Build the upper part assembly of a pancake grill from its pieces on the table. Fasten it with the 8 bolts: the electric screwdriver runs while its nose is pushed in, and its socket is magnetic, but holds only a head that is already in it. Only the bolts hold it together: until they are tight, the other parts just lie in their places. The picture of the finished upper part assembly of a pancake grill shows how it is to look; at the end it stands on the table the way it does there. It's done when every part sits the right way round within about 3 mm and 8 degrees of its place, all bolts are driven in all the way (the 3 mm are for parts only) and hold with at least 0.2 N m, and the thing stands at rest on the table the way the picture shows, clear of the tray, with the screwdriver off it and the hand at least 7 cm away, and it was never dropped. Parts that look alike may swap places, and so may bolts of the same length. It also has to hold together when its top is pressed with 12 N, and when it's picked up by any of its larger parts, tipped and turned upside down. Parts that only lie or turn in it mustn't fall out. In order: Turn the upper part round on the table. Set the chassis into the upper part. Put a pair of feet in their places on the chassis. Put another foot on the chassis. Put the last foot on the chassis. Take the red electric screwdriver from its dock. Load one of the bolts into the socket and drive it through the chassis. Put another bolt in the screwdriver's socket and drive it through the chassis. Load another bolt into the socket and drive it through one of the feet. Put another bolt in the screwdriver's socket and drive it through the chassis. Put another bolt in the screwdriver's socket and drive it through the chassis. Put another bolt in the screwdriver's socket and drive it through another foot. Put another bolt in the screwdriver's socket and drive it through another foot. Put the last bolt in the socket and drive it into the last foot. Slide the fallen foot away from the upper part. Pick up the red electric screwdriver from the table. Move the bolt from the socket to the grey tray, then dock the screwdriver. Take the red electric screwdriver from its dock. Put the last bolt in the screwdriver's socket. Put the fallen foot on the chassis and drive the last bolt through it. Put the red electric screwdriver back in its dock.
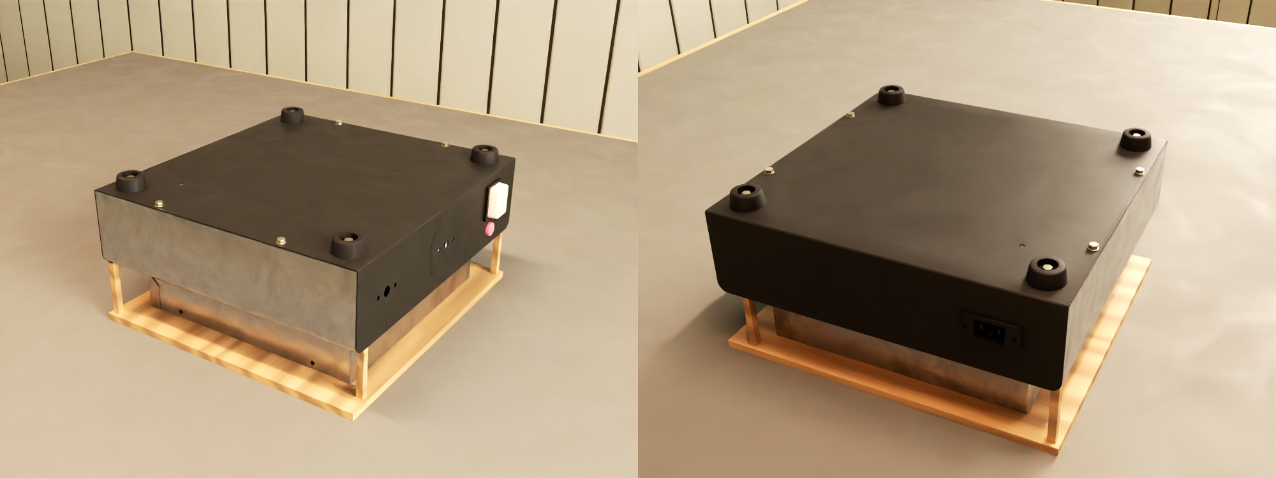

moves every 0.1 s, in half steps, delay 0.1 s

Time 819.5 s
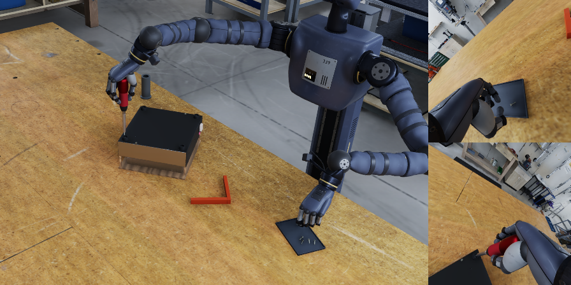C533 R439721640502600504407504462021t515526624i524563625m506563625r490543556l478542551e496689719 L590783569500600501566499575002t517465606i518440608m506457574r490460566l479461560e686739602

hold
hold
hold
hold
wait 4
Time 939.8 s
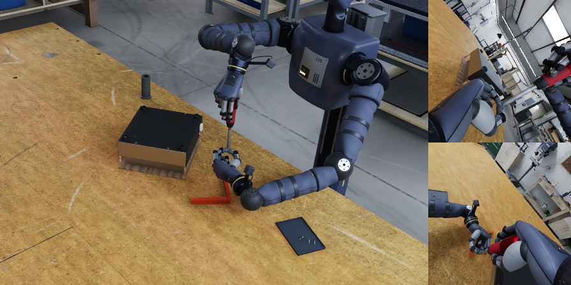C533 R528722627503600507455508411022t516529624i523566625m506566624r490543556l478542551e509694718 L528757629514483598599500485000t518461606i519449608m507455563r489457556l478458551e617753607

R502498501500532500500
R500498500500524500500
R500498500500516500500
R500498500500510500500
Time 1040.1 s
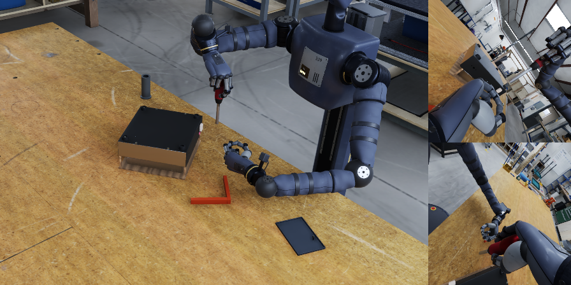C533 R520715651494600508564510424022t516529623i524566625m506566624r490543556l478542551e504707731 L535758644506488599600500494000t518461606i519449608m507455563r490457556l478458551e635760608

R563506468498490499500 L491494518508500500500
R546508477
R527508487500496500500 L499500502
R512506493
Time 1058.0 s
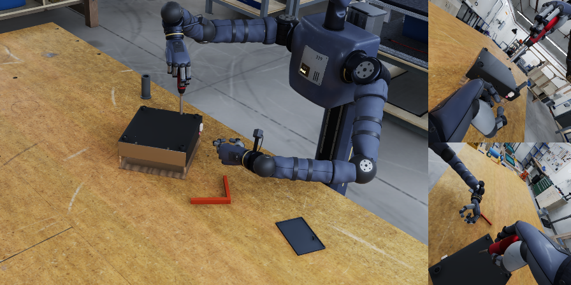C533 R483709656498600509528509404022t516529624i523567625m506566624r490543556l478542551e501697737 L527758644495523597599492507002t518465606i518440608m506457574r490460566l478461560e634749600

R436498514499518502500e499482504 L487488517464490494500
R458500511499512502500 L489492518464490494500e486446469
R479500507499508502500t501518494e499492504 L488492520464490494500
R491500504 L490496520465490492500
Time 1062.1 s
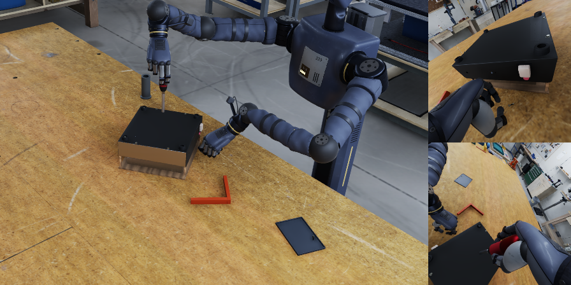C533 R470710659498600509515509402022t515529624i523567625m506566624r490543556l478542551e501694738 L515783659490597522590500543002t518465606i518440608m506457574r490460566l478461560e601734603

hold
hold
hold
hold
hold
hold
hold
hold
hold
hold
hold
hold
hold
hold
hold
hold
hold
hold
hold
hold
hold
Rt502518494
hold
hold
hold
Rt501518494
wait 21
L499502502
L497506503
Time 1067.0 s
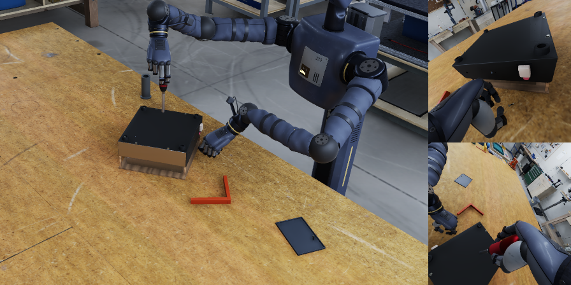C533 R470710659498600509515509402022t515529624i523567625m506566624r490543556l478542551e501694738 L515783659490597522590500543002t518465606i518440608m506457574r490460566l478461560e601734603

L496512507
L493518511498498499500
L491522512
L491522512
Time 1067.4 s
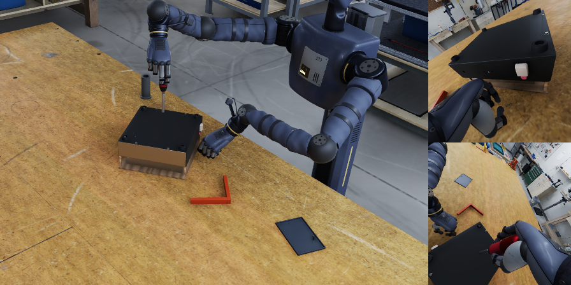C533 R470710659498600509515509402022t515529624i523567625m506566624r490543556l478542551e501694738 L514786660490597522590500544002t518465606i518440608m506457574r490460566l478461560e600735605

L493520509
L498516508
L499512504
L499510502e498500499
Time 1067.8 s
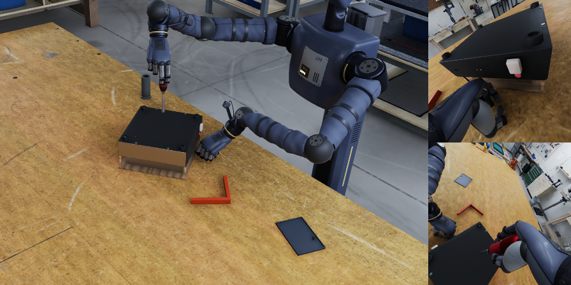C533 R470710659498600509515509402022t515529624i523567625m506566624r490543556l478542551e501694738 L512790662490597521590500544002t518465606i518440608m506457574r490460566l478461560e598738607

hold
L502508501
hold
hold
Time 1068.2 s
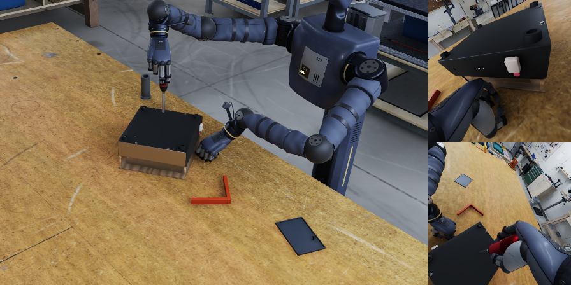C533 R470710659498600509515509402022t515529624i523567625m506566624r490543556l478542551e501695738 L512791663489597521590500544002t517466606i518440608m506457574r490460566l478461560e598738607

Lt499501501
Li499501501
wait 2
Lt500496501i501505501
hold
Li501505500
Li500506499
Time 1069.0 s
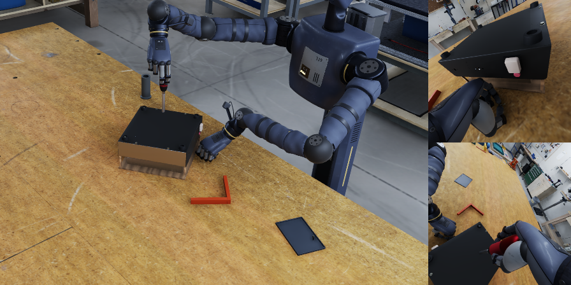C533 R470710659498600509515509402022t515529624i523567625m506566624r490543556l478542551e501695738 L512791663489597521590500544000t518463606i519443608m506457574r490460566l478461560e598738607

Lt500498500i500501500
Lt500500498i500503498l501500499
Lt501499498i501503498m500500498r500500498l501499498
Lt501498498i501505498m500500497r500500497l501500497
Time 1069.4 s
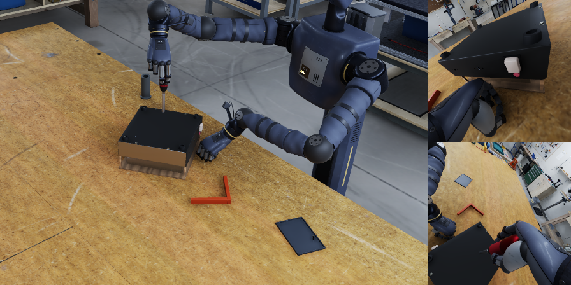C533 R470710659498600509515509402022t515529624i523567625m506566624r490543556l478542551e501695738 L512791663489597521590500544000t518463605i519445607m506457574r490460566l479461559e598738607

Li500504499m500500497l500500498
Lt500497500i500503500m500500497r500499498l500500498
L504506501r500499498
Ll500499499
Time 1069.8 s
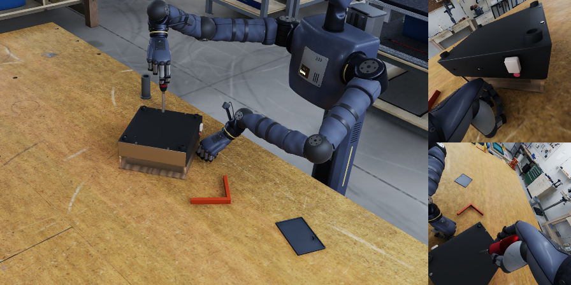C533 R470710659498600509515509402022t515529624i523567625m506566624r490543556l478542551e501695738 L511791663489597521590500544000t518463605i519446607m506456570r490459563l479461556e598738607

L504504499
L504500499
L502496499
L502492501i501504498
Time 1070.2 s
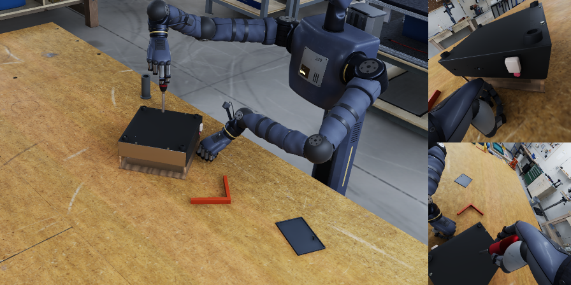C533 R470710659498600509515509402022t515529624i523567625m506566624r490543556l478542551e501695738 L512791663490597521590500544000t518463606i519446608m506457569r490459562l479460556e598738607

L502488501t500496498i501505498m500500499r500500499l500500499
L500486500t500495497i501506497m500500498
L500490500t500494497r500499498l500500498
Lt501493496i501507496m500499498r500499498
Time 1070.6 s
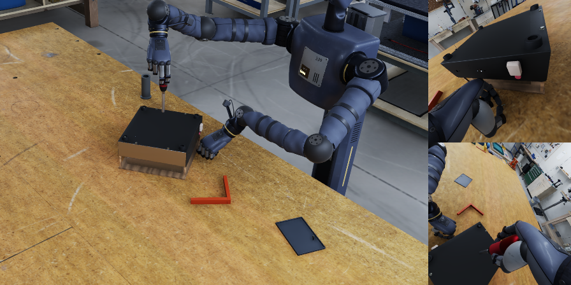C533 R470710659498600509515509402022t515529624i523567625m506566624r490543556l478542551e501695738 L512789663490597521590500544000t517463606i519446608m506456568r490459561l478460555e598737607

Lt501492496m500499498r500499498l500499498
Li501508495m500499498r500499498
Lt501491496i502509495m500500498
Li502509494m500500498r500499498l501499499
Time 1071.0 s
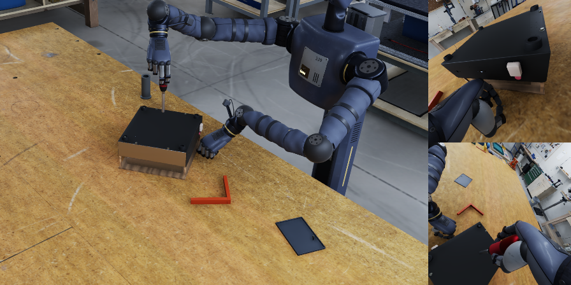C533 R470710659498600509515509402022t515529624i523567625m506566624r490543556l478542551e501695738 L512788663490597521590500544000t517462606i519446608m507455566r490458558l478459553e598737607

Lt501491495m500500498
L502498501i501510494l500499499
L506496500t502492496i501510493l500500499
L516494496t502493497i501507496r499500499
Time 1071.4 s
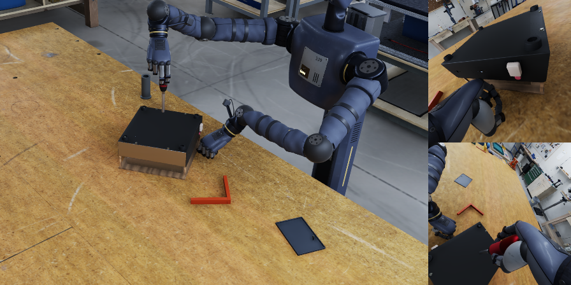C533 R470710659498600509515509402022t515529624i523567625m506566624r490543556l478542551e501695738 L512788663490597521590500544000t517459604i520449607m507455563r490457557l478458552e598737607

L526492495t502493497
L496500501m500499499
Li502508496
Li502508495
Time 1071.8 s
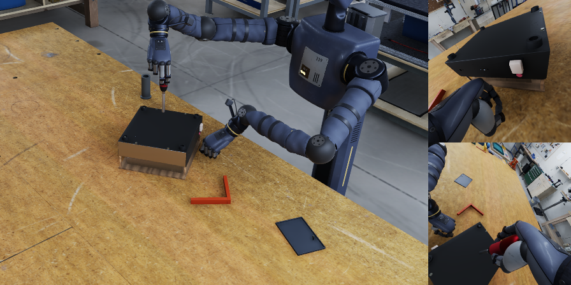C533 R471710659498600509515509402022t515529624i523567625m506566624r490543556l478542551e501695738 L513788662490597521590500544000t517459605i519449607m507455563r489457556l478458551e599737606

Lt502492496
Lt502492496i502508495
hold
hold
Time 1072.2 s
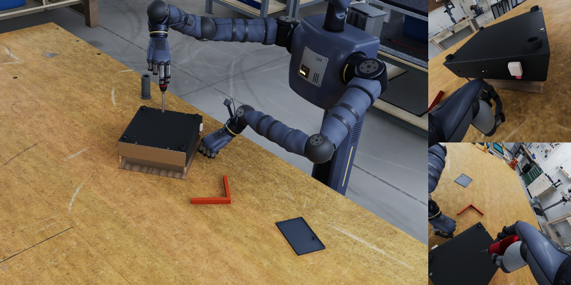C533 R470710659498600509515509402022t515529624i523567625m506566624r490543556l478542551e501695738 L513788662490597521590500544000t517459605i519450607m507454562r489457556l478458551e598737606

hold
hold
L502500501
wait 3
Rt500518494
hold
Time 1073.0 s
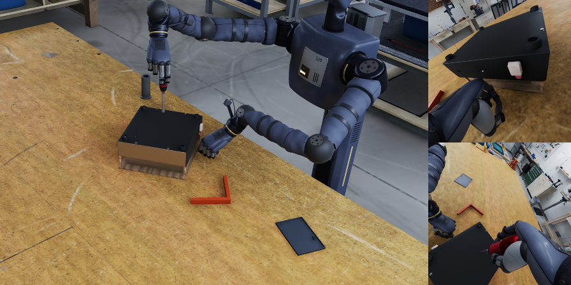C533 R470710659498600509515509402022t515529624i523567625m506566624r490543556l478542551e501695738 L513788662490597521590500544000t517459605i519450607m507454562r489457556l478458551e598737606

hold
Rt501518494
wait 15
Rt502518494
hold
hold
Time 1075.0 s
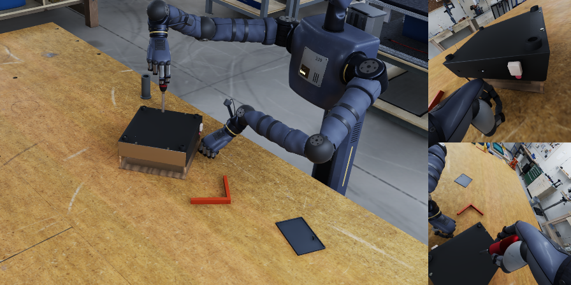C533 R470710659498600509515509402022t515529624i523566625m506566624r490543556l478542551e501695738 L513788662490597521590500544000t517459605i519450607m507454562r489457556l478458551e598737606

hold
hold
hold
hold
hold
hold
hold
Rt501518494
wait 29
Rm501492497 L502498501t502496498i501503497m500500502r500500502l500501501
L506496500t501502500i500496499m500502506r500501504l501502505
L509492496498500499500t501506501i499491500m500503509r500502505l500501505
L510490494494500498500m500501509l500501504
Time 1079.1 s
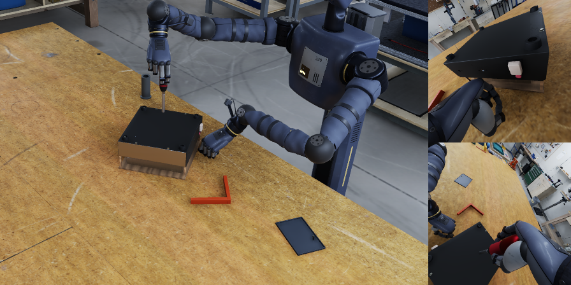C533 R470710659498600509515509402022t515529624i523566625m507566624r490543556l478542551e501695738 L514787662490597521590500544000t517460605i519447607m507456566r490458559l478460554e599737606

L508486494489500495500i499495501r500500502
L505484491486500492500m500500502r500500502l500500502
L500486492484502491500m500500501l501500502
L500490492484502491500r500500502
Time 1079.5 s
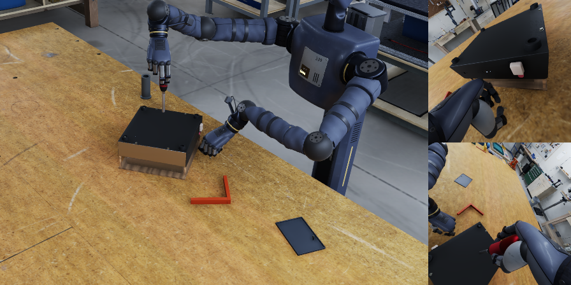C533 R470710659498600509515509402022t515529624i523566625m507566624r490543556l478542551e501695738 L515785660494599513590500544002t518465606i518441608m507457573r490459563l478460557e597734606

L500492494487500494500r500500502l501500501
L501494496491500495500l500500501
Lr500500502
Lr500501501l500501501
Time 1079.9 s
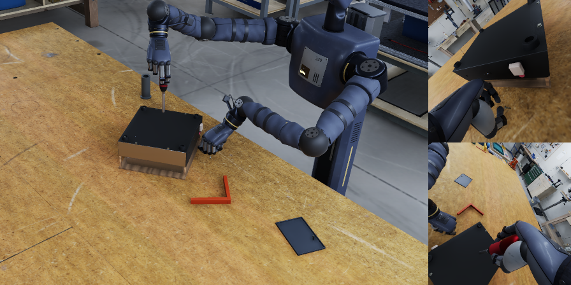C533 R470710659498600509515509402022t515529624i523566625m507566624r490543556l478542551e501695738 L515783659498600505590500544002t518466606i518441608m507457574r490459565l478460559e594731607

Rt502518494
Lr500501501
hold
hold
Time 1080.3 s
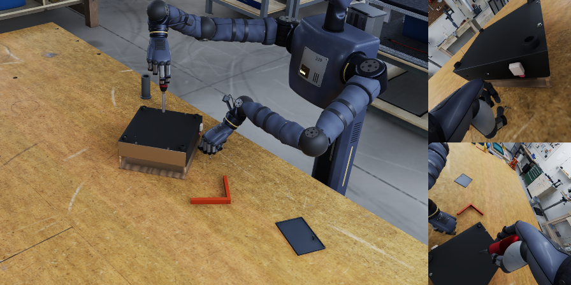C533 R470710659498600509515509402022t516529624i523567625m507566624r490543556l478542551e501695738 L515783659498600505590500544002t518466606i518441608m507457574r490460566l478461560e593731607

hold
Rm499492497
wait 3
Rt501518494
hold
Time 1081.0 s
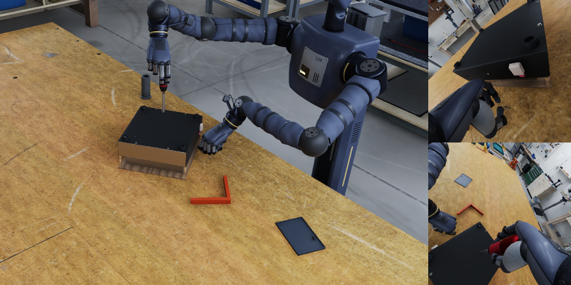C533 R470710659498600509515509402022t516529624i523567625m506566624r490543556l478542551e501695738 L515783659498600505590500544002t518466606i518441608m507457574r490460566l478461560e593731607

hold
hold
hold
hold
hold
hold
hold
hold
hold
hold
hold
hold
hold
hold
hold
hold
hold
hold
hold
hold
hold
Rt500518494
hold
hold
Rt501518494
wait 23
Rt502518494
hold
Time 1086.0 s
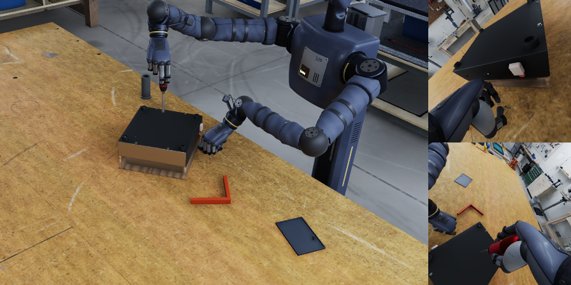C533 R470710659498600509515509402022t515529624i523566625m506566624r490543556l478542551e501695738 L515783659498600505590500544002t518466606i518441608m507457574r490460566l478461560e593731607

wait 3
Rt501518494
hold
hold
L501500498499504502500
L499500496499510502500
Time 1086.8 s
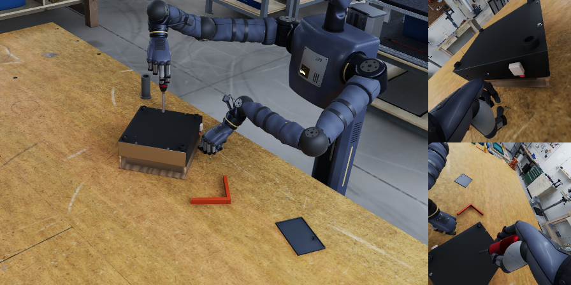C533 R470710659498600509515509402022t515529624i523567625m506566624r490543556l478542551e501695738 L515783659498600505590500543002t518466606i518441608m507457574r490460566l478461560e593731607

L499500496498518499500e506486487
L499500496498524499500
L499500496498528499500
L500500494498530499500
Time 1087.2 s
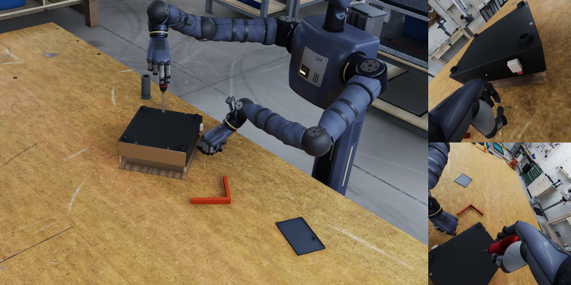C533 R470710659498600509515509402022t515529624i523567625m506566624r490543556l478542551e501695738 L515784658499600504595500530002t518466606i518441608m507457574r490460566l478461560e595729605

L498500493498530499500
L498500493498530499500
L498500493498532501500
L500502494498530501500e508480488
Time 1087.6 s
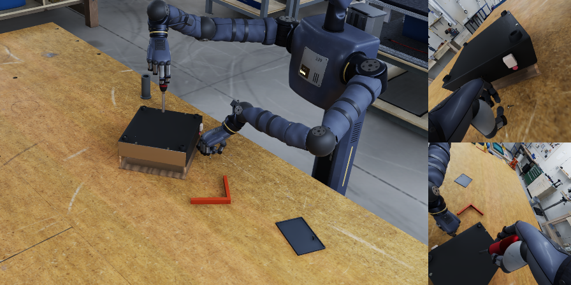C533 R470710659498600509515509402022t515529624i523567625m506566624r490543556l478542551e501695738 L514784656500600502600500507002t518466606i518441608m507457574r490460566l478461560e597727602

L500502494498526499500
L499500496498520499500
L501500498498514499500
L501500498500508500500
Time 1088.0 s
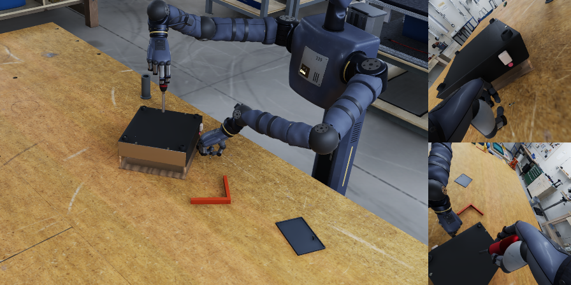C533 R470710659498600509515509402022t515529624i523567625m506566624r490543556l478542551e501694738 L514784655500600500599500490002t518466606i518441608m507457574r490460566l478461560e598723600

L500500500500504500500
hold
L502498501
hold
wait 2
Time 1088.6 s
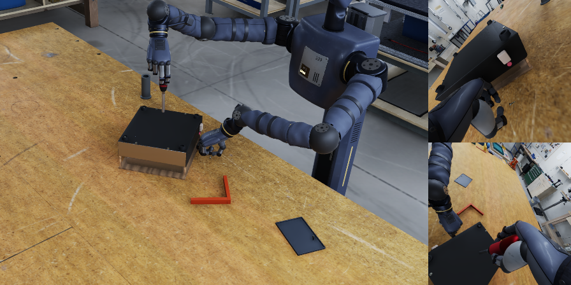C533 R470710659498600509515509402022t515529624i523567625m506566624r490543556l478542551e501694738 L514784655500600500599500487002t518466606i518441608m507457574r490460566l478461560e599723599

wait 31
L501502502
L500504506
L501510511500498500500
L502516515
L502520517500498500500
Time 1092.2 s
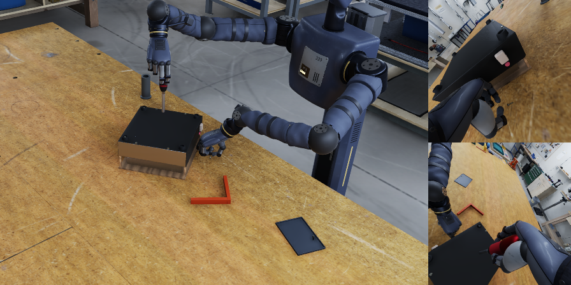C533 R470710659498600509515509402022t515529624i523567625m506566624r490543556l478542551e501694738 L514786656500600500599500488002t518466606i518441608m507457574r490460566l478461560e598724600

L502520517
L501518513500498500500
L500514506
L499510502
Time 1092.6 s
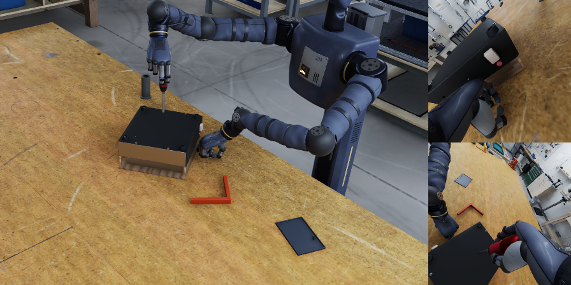C533 R470710659498600509515509402022t515529624i523567625m506566624r490543556l478542551e501694738 L514790659500600500599500489002t518466606i518441608m507457574r490460566l478461560e597727602

hold
L502502501
L502502501
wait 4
Li500499501
L502504501
Rt500518494 Li499499501
hold
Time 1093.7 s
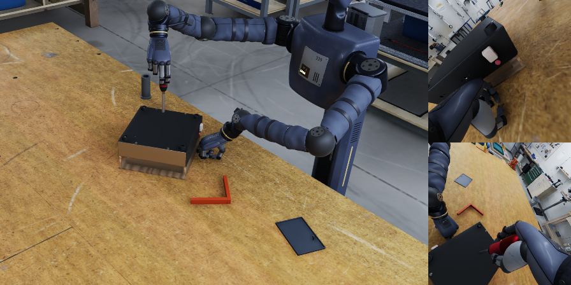C533 R470710659498600509515509402022t515529624i523567625m506566624r490543556l478542551e501694738 L514791659500600500599500489002t518466606i518441607m507457574r490460566l478461560e597728603

Lt500497500i500502501
Lt500496501i501504501
Rt501518494
Lt500497500i501505500
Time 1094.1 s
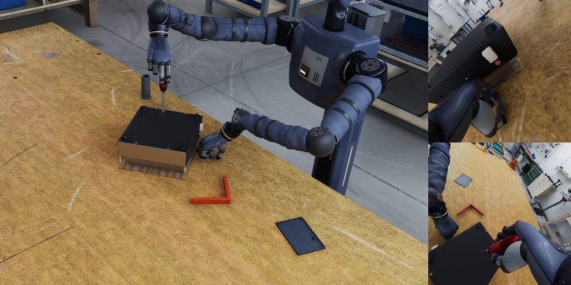C533 R470710659498600509515509402022t515529624i523566625m506566624r490543556l478542551e501694738 L514791659500600500599500489000t518463606i518441608m507457574r490460566l478461560e597728603

Li500505500
L504506501t500501500i499500500
Lt500499498i500502498r500500499
Lt500497497i501503497m500500497r500500497l501499498
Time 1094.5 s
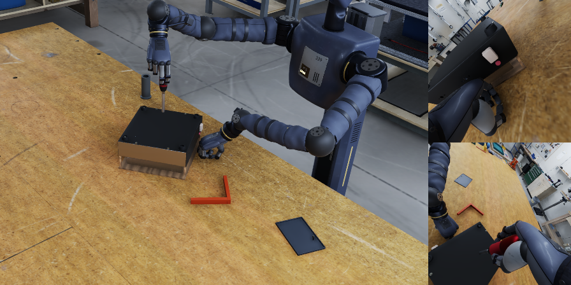C533 R470710659498600509515509402022t515529624i523566625m506566624r490543556l478542551e501694738 L514791660500600500599500489000t518461607i519445608m507457574r490460566l478461560e597728603

Lt500495497i501505498
Li501506498m500500497r500500497l501500497
Lm500500497r500500497l500500498
Lm500500497l500500498
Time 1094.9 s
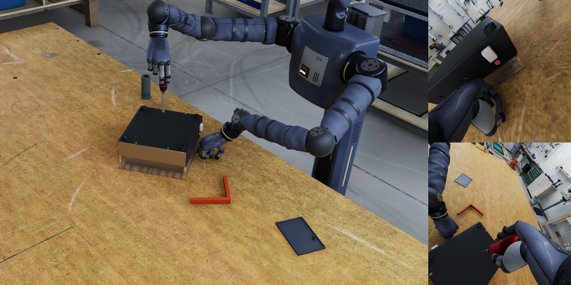C533 R470710659498600509515509402022t515529624i523566625m506566624r490543556l478542551e501694738 L514791660500600500599500489000t518459604i519446606m507457571r490460563l479461557e597728603

Lt501496498i501505498m500500497r500500497l500500498
Lt501495498i501506498m500500497r500499497l500499498
Lt501494497i501506497m500500497l500499498
Lt501493497i501507497r500499498l500499498
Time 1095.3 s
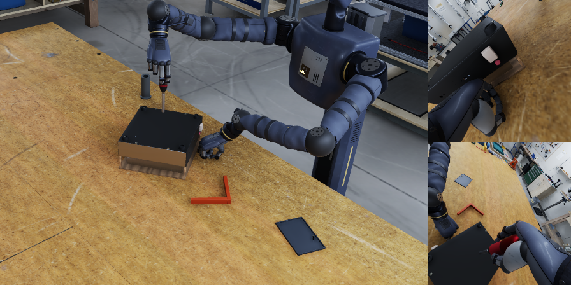C533 R470710659498600509515509402022t515529624i523566625m506566624r490543556l478542551e501694738 L514791660500600500599500489000t518459605i519446607m507456567r490460560l479460555e597728603

Lm500499498r500499498l500499498
hold
Rt502518494 Li502508496m500499498l500499498
L502500501t501493496r500499499
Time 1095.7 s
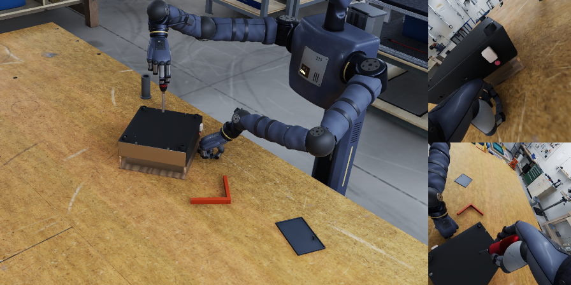C533 R470710659498600509515509402022t515529624i523566625m506566624r490543556l478542551e501694738 L514791660500600500599500489000t518459605i519446607m507456564r490459558l478459552e597728603

L502494501
L502490501r500499499
L502486501t501492495r500499499
L500486500i498509494
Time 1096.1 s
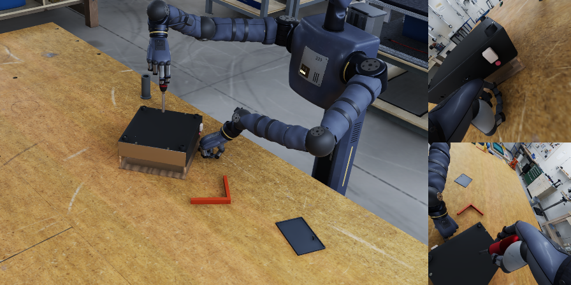C533 R470710659498600509515509402022t515529624i523567625m506566624r490543556l478542551e501694738 L514790660500600500599500489000t518459605i522447608m507455563r490458557l478458551e597727602

L500488500t502491495
Lt501493496i498506496
Li497505497
Li497506497
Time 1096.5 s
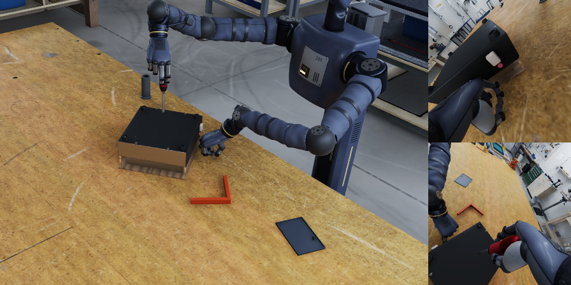C533 R470710659498600509515509402022t515529624i523567625m506566624r490543556l478542551e501694738 L514788660500600500599500489000t517458605i523449606m507455563r490457556l478458551e597726602

hold
Lt503493496i501507496
Lt503492496
Li501508495
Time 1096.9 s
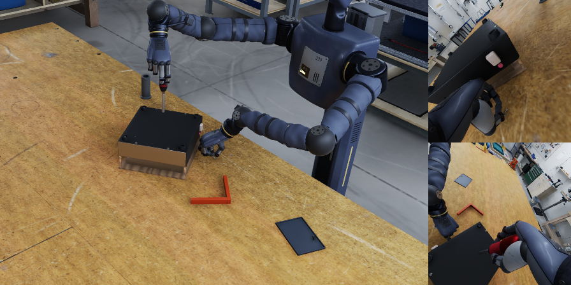C533 R470710659498600509515509402022t515529624i523567625m506566624r490543556l478542551e501694738 L514788660500600500599500489000t516458605i520449607m507455563r490457556l478458551e597726602

Li498507496
Rt501518494 L501496498t502493496i498506496
L500488492t501498498i498502498m500501504r500500503l501501503
L498480483500502500500t501505500i497495500m500502508r500503505l501502507
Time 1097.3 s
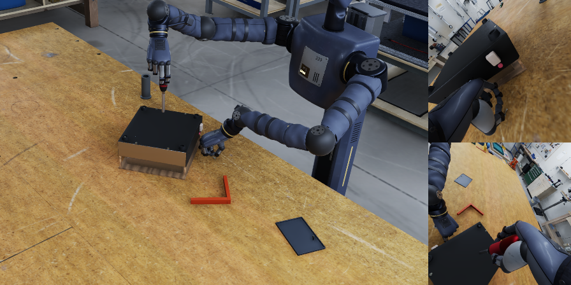C533 R470710659498600509515509402022t515529624i523567625m506566624r490543556l478542551e501694738 L514788659500600500599500489000t517458605i523449607m507455563r490457556l478458551e597726602

L497478474500504500500t501508502i497492501m499500507r500502509l500502505
L497482474t501507502m499500506l500501503
Lm500500505r500500504l500500502
Lm500500503r500500502
